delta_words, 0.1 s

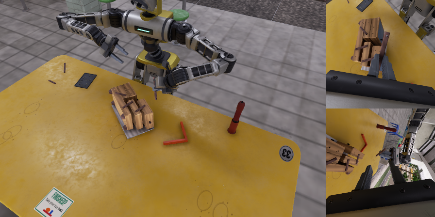R -205 666 988, 78 39 -49, 54 -82 19, 42. L -33 749 836, -51 73 45, 86 38 35, 9. Base. Camera 1008, 0 73 68, 100 0 0

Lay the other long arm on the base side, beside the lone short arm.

R left 40 up 2 away 30 tipaway 11 cw 3 tipright 1 L left 26 down 14 near 1 tipnear 11 cw 9 tipright 2 close 9
